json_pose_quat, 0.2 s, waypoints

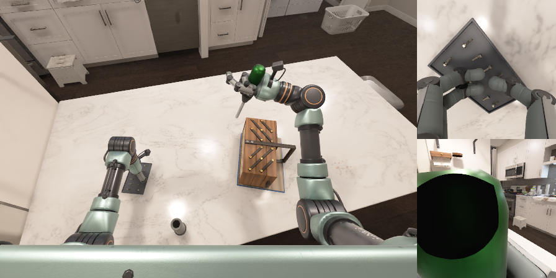R 571 -56 450, 28 95 14, 96 -29 2, 0, tips 0 5 137, 12 -31 60, -12 -32 62. L 444 310 19, -3 6 -100, -75 -67 -2, 5, tips 0 12 129, 12 -11 130, -12 -10 131. Base. Head 0 56. Camera 125 0 785, 56 0 -83, 0 -100 0
{"right": {"position": [0.571, -0.056, 0.450], "rotation": [0.446, -0.521, -0.398, -0.610], "gripper": 0.000, "thumb": [0.000, 0.005, 0.137], "index": [0.012, -0.031, 0.060], "middle": [-0.012, -0.032, 0.062]}, "left": {"position": [0.444, 0.310, 0.019], "rotation": [0.022, -0.912, 0.408, 0.027], "gripper": 0.005, "thumb": [0.000, 0.012, 0.129], "index": [0.012, -0.011, 0.130], "middle": [-0.012, -0.010, 0.131]}, "base": [0.000, 0.000, 0.000], "head": [0.001, 0.977]}

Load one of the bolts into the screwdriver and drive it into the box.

{"right": {"position": [0.571, -0.056, 0.451], "rotation": [0.445, -0.523, -0.400, -0.608], "thumb": [0.000, 0.018, 0.130], "index": [0.012, 0.009, 0.020], "middle": [-0.012, 0.010, 0.020]}, "left": {"position": [0.444, 0.308, 0.015], "rotation": [0.021, -0.915, 0.402, 0.028], "thumb": [0.000, 0.012, 0.130], "index": [0.012, -0.011, 0.131], "middle": [-0.012, -0.011, 0.131]}, "head": [0.001, 0.979]}
